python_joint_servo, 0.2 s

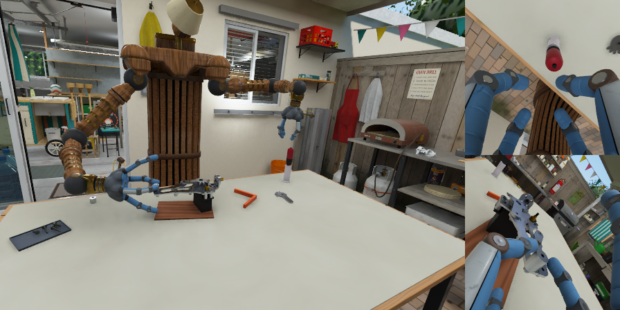R joints 77 46 -98 87 139 -64 -8, 639 -180 145, 18 98 -2, 98 -18 0, 27, tips 0 -23 179, 116 0 177, 0 23 179, -116 0 177. L joints 104 94 -90 120 96 -96 -160, 386 611 295, -14 0 -99, 99 8 -14, 61, tips 0 40 179, 41 0 179, 0 -40 179, -41 0 179. Torso joints 339. Base. Camera 1549 -221 540, -89 36 -27, 36 93 7
right.servo_j([1.352, 0.797, -1.713, 1.513, 2.417, -1.116, -0.148])
right.gripper.move(0.027)
right.move_thumb(0.000, -0.023, 0.179)
right.move_index(0.116, 0.000, 0.177)
right.move_middle(0.000, 0.023, 0.179)
right.move_ring(-0.116, 0.000, 0.177)
left.servo_j([1.812, 1.636, -1.566, 2.090, 1.669, -1.674, -2.786])
left.gripper.move(0.061)
left.move_thumb(0.000, 0.040, 0.179)
left.move_index(0.041, 0.000, 0.179)
left.move_middle(0.000, -0.040, 0.179)
left.move_ring(-0.041, 0.000, 0.179)
torso.move(0.339)
base.move(0.000, 0.000, 0.000)

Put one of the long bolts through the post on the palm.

right.servo_j([1.361, 0.807, -1.708, 1.540, 2.415, -1.110, -0.125])
right.gripper.move(0.033)
right.move_thumb(0.000, -0.026, 0.179)
right.move_index(0.136, 0.000, 0.166)
right.move_middle(0.000, 0.026, 0.179)
right.move_ring(-0.136, 0.000, 0.166)
left.move_index(0.041, 0.000, 0.178)
left.move_middle(-0.001, -0.040, 0.178)
